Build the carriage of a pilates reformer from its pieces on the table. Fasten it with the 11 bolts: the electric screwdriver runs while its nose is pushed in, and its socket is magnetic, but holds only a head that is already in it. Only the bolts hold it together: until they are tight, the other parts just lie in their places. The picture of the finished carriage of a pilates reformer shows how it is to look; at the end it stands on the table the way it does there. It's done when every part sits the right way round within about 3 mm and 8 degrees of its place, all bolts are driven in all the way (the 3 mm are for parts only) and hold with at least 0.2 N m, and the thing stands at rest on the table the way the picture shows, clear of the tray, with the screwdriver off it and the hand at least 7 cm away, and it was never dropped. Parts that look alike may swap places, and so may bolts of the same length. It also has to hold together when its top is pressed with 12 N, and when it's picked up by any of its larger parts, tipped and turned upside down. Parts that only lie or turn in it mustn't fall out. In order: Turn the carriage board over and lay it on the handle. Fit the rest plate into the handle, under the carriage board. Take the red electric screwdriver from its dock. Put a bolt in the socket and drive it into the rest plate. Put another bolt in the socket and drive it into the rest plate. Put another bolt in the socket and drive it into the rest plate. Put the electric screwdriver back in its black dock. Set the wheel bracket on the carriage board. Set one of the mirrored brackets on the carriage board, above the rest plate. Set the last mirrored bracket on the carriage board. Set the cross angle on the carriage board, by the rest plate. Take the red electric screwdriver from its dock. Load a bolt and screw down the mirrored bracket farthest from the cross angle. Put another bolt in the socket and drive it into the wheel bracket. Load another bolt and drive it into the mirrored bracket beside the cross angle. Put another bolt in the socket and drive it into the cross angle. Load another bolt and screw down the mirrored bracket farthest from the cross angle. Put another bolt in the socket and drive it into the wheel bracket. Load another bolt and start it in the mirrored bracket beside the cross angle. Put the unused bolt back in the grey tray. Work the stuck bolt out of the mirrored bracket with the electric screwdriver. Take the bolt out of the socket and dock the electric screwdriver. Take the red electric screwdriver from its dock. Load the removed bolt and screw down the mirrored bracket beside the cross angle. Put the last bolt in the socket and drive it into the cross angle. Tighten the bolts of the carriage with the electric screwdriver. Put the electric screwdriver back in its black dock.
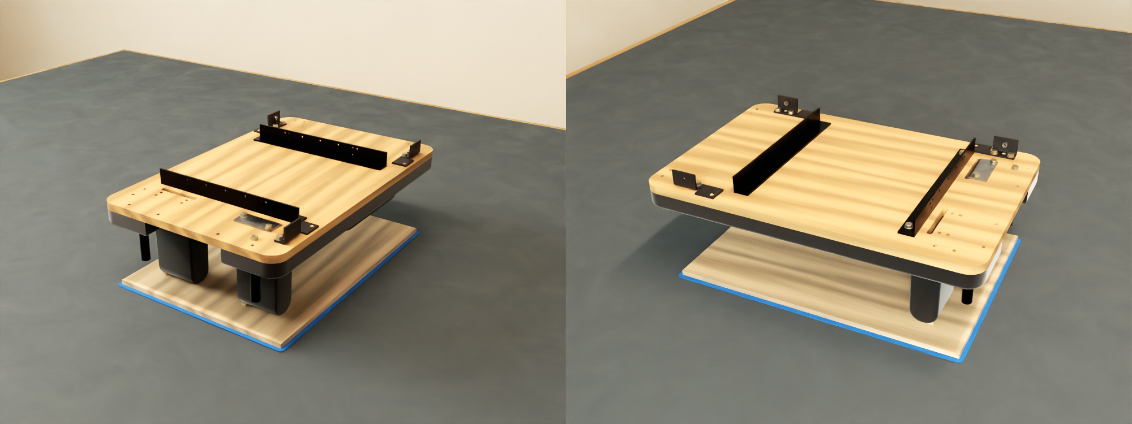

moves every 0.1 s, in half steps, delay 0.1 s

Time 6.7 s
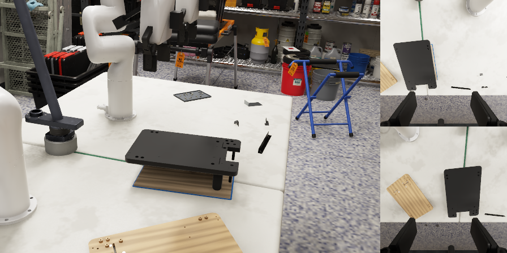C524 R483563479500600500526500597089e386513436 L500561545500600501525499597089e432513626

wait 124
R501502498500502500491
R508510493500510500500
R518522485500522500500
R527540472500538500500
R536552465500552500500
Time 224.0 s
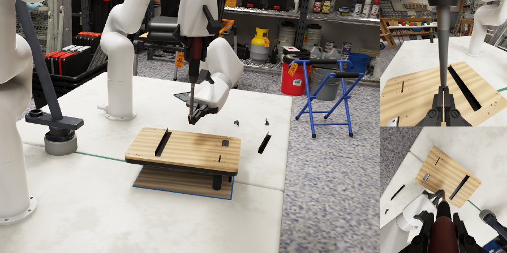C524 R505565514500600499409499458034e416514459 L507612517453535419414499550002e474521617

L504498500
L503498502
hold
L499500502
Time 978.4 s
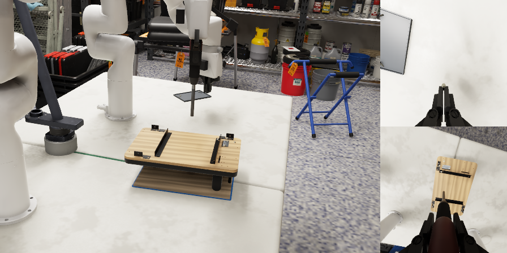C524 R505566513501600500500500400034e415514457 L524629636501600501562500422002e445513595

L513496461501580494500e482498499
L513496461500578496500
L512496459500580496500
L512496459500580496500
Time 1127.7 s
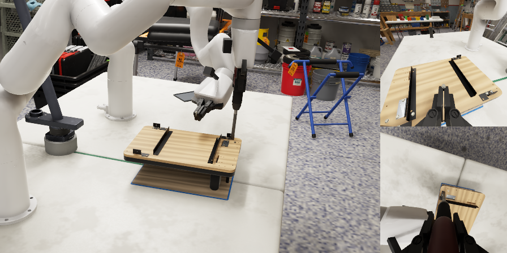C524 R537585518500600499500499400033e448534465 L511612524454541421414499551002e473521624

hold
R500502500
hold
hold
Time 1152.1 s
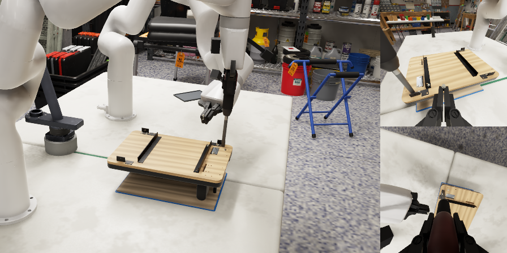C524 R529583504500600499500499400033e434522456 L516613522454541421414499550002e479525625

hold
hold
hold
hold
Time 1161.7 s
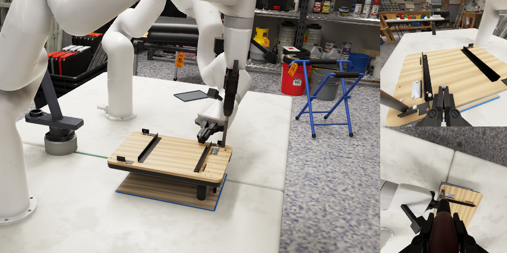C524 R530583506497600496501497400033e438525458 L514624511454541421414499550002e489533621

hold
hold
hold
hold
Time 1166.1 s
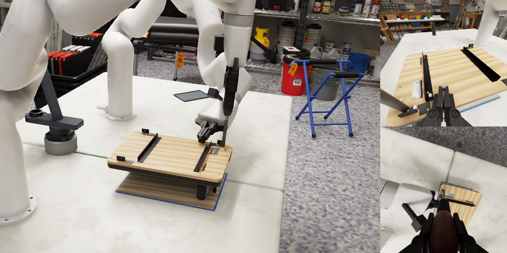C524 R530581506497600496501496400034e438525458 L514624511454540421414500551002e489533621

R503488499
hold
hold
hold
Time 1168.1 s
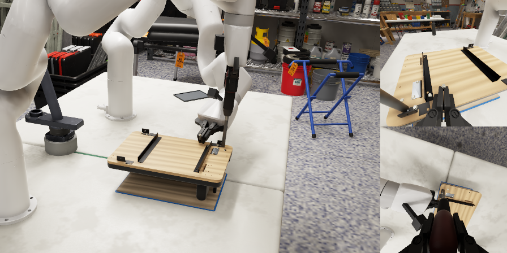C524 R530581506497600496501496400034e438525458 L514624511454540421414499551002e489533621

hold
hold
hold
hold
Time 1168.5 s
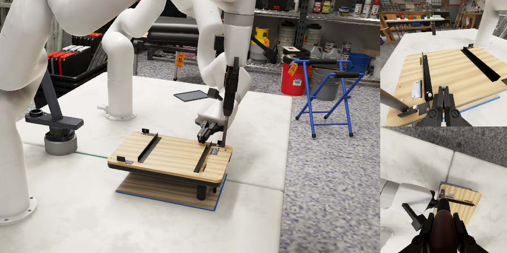C524 R530581506497600496501496400033e438525459 L514624511454540421414499551002e489533621

hold
hold
hold
hold
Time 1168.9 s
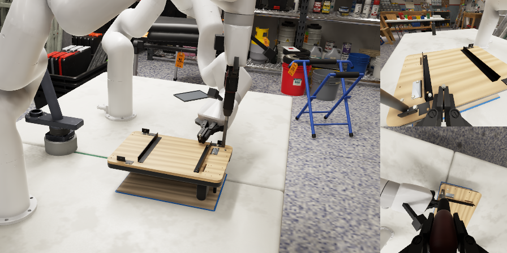C524 R530581506497600497501497400033e438525458 L514624511453540421414499551002e489533621

hold
hold
R500494500
R500492500
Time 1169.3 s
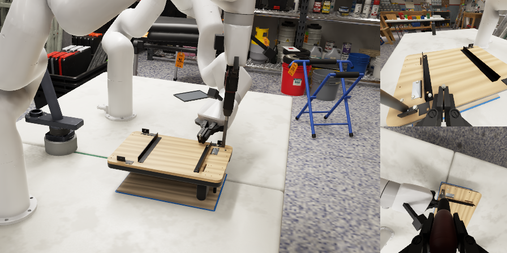C524 R530581506497600496500496400034e438525459 L514624511454540421414499550002e489533621

hold
R502496501
R502494501
hold
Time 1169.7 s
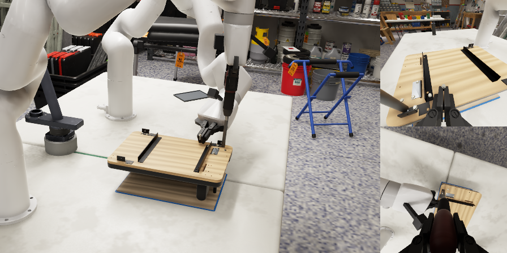C524 R530581506497600497500497400034e438525458 L514624511454540421414499550002e490533621

hold
hold
R501498498
R501496498
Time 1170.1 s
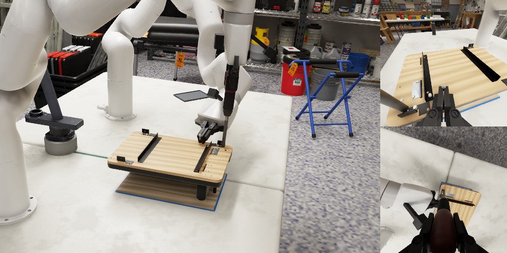C524 R530580506498600497501497400034e438525459 L514624511454540421414499550002e490533621

hold
hold
hold
hold
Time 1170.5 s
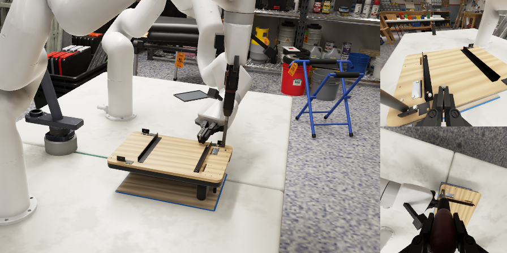C524 R530580506497600496501496400034e438525459 L514624511454540421414499550002e489533621

hold
R499500497505500499500
R500500496e493494484
R502500492507502499500
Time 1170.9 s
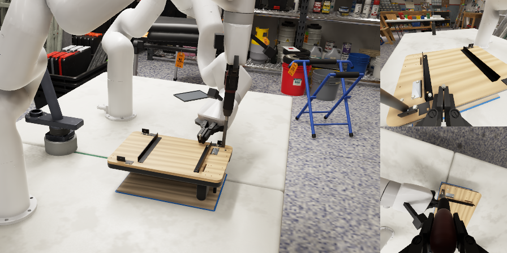C524 R530580506498600498501498400033e438525457 L514624511454540421414499550002e489533621

hold
hold
hold
R500500496
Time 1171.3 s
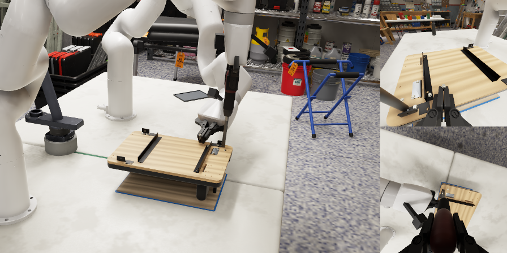C524 R530580505498600499500499400034e438525457 L514624511454540421414499550002e489533621

R502502497
R499500497 L498506499501500498500
hold
hold
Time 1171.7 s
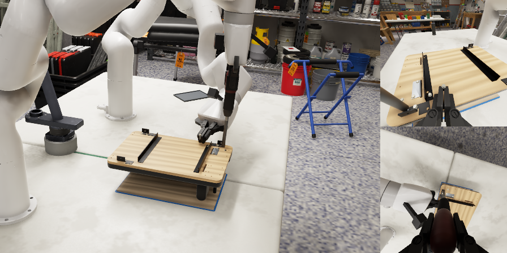C524 R530580505498600498500498400033e438525457 L514624511454541421414500551002e489533621

hold
hold
hold
hold
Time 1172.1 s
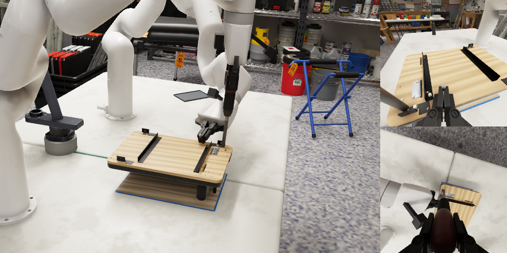C524 R530580505498600499500499400034e438525457 L514624511454541421414500551002e489533621

hold
hold
R502502497
hold
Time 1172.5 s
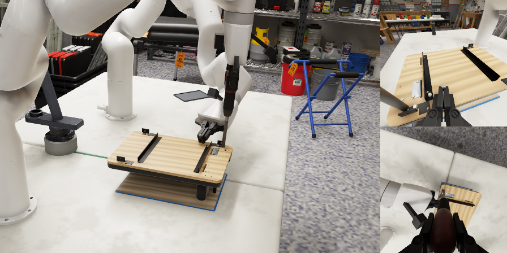C524 R530580505498600499500499400034e438525457 L514624511454541421414499551002e489533621

hold
hold
R500502496
R499502495504500500500
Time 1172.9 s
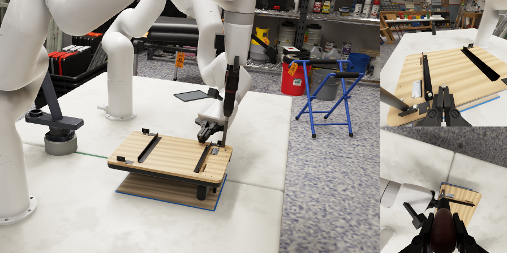C524 R530580505498600499500499400034e438525457 L514624511454541421414500551002e489533621

R499502493507500499500
R500502491 L498506499
R501502489509500500500
hold
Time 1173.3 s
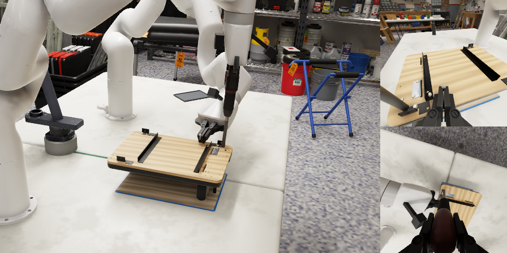C524 R530580504498600500501500400034e437524456 L514624511454541421414500551002e489533621

L498506499
hold
hold
hold
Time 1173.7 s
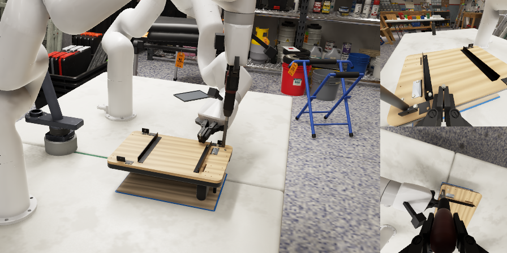C524 R530580504498600501501501400034e437524456 L514624511454540421414500551002e489533621

R501504494504502500500
hold
hold
hold
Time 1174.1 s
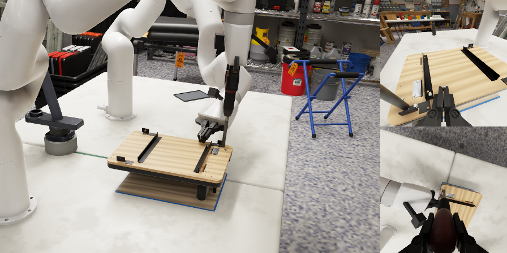C524 R530580504498600501501501400034e437524456 L515624511454540421414500551002e489533621

hold
R500504496
R501504498502500501500
R501504503500500500500
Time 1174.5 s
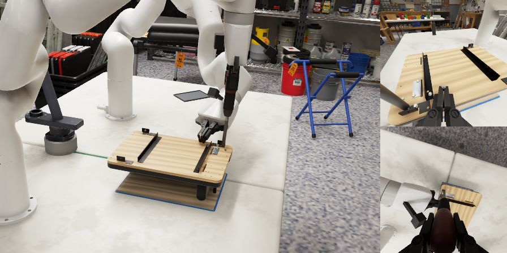C524 R530580504498600500501500400034e437524456 L515624511454541421414500551002e489533621

R500504504498502499500
R500504504500502500500
R501502505499500502500
R501502507497500501500
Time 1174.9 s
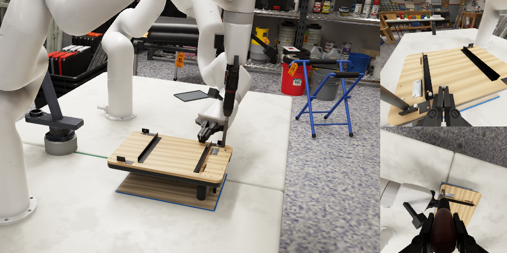C524 R530580505498600498500498400034e438525457 L515624511454541421414500550002e489533621

R500502509496500500500
R500502509
R501502507498500499500
R501504507
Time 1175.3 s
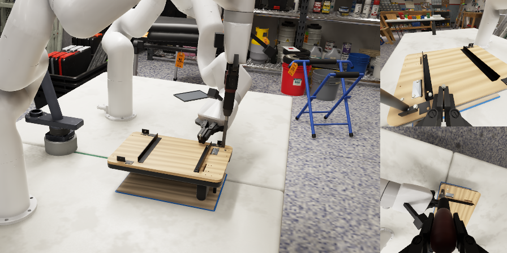C524 R530580507498600494500494400033e439526459 L514624511454541421414500550002e489533621

R500502504
hold
hold
hold
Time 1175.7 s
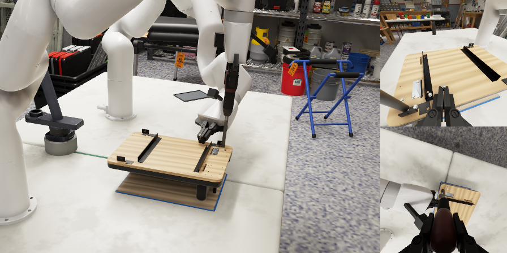C524 R530580507497600494500494400034e440526459 L514624511454541421414500550002e489533621

hold
hold
hold
hold
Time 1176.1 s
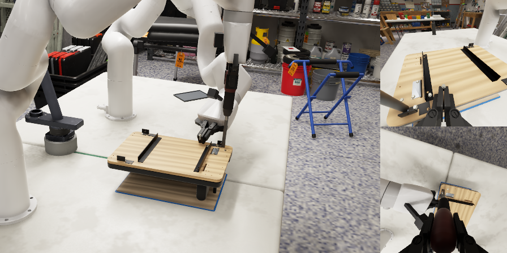C524 R530580507497600494500494400034e440526459 L514624511454541421414500550002e489533621

hold
hold
R501502498
R500504496504500500500
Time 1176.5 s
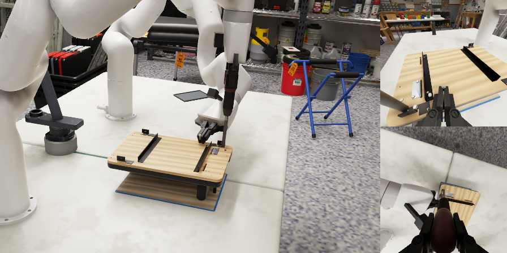C524 R530580507498600494500494400033e439526459 L514624511454541421414500550002e489533621

R499504493505500499500
R499504493505500499500
hold
R501504498503500499500
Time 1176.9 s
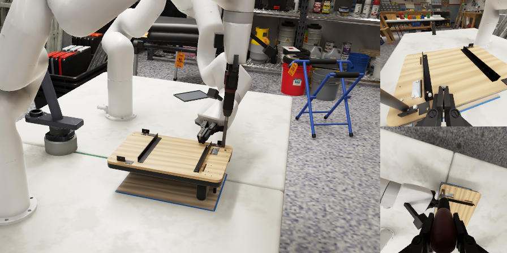C524 R530580506498600496500496400034e438525458 L514624511454541421414500550002e489533621

R501502498
hold
hold
hold
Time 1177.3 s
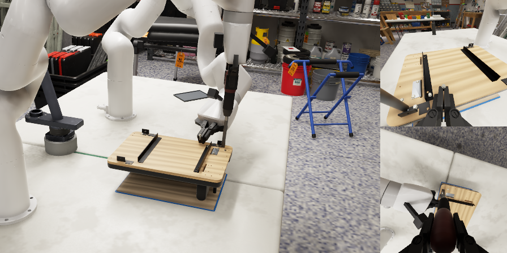C524 R530580506498600496500496400034e438525458 L514624511454541421414500551002e489533621

hold
hold
hold
hold
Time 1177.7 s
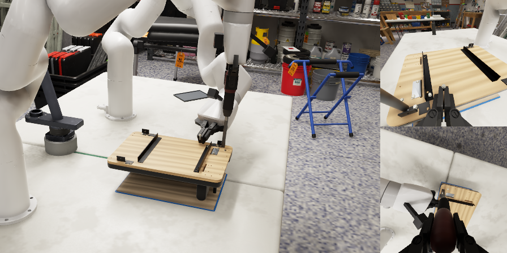C524 R530580506498600497500497400033e438525458 L514624511454541421414500550002e489533621

R501504498
R501502498
hold
hold
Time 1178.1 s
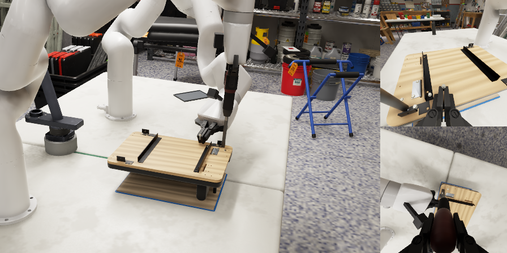C524 R530580506498600496500496400034e438525458 L514624511454541421414500550002e489533621

R501506498
R500504500
hold
hold
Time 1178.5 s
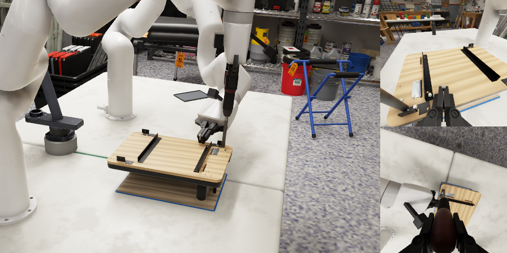C524 R530580506498600496500496400033e438525458 L514624511454541421414500550002e489533621

hold
hold
R501506498
R501504498
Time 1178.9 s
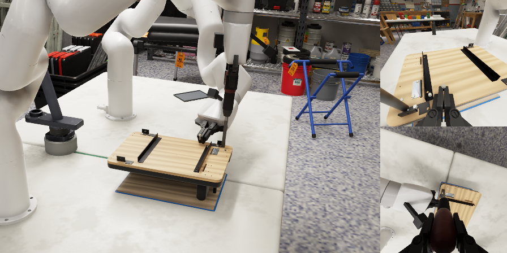C524 R530580506498600496500496400034e438525458 L514624511454541421414500550002e489533621

R501504498
R501502498
hold
hold
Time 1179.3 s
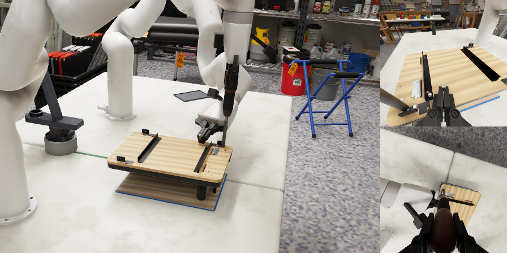C524 R530580506498600497500497400033e438525458 L514624511454541421414500550002e489533621

R501504498
R501504498
hold
R501504498
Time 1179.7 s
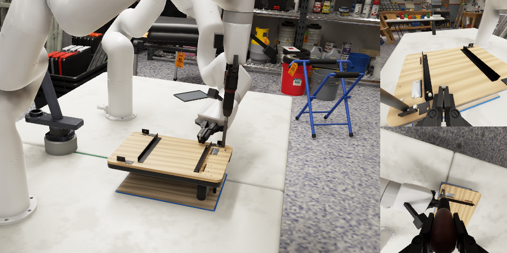C524 R530580506498600497500497400034e438525458 L514624511454541421414500550002e489533621

hold
R501502498
hold
hold
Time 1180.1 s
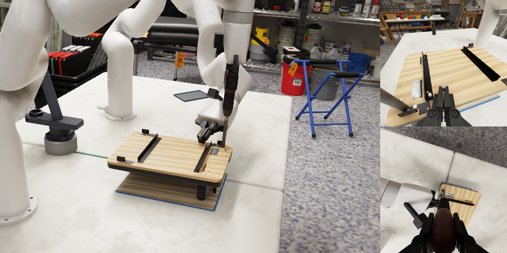C524 R530580506498600496500496400033e438525458 L514624511454541421414500550002e489533621

hold
R501504498
hold
hold
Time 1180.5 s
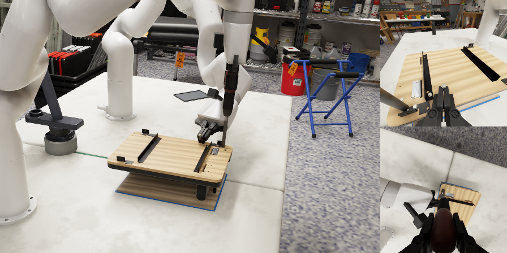C524 R530580506498600496500496400033e438525458 L514624511454541421414500550002e489533621

hold
R501502498
hold
hold
